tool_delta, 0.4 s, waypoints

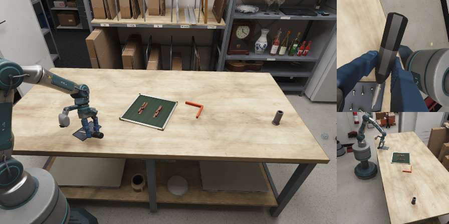R -429 849 825, 15 89 -44, -62 -27 -74, 33. Base. Camera 926, 1 63 77, 100 -1 0

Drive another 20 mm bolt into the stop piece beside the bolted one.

R537407412517545492468 B500500500
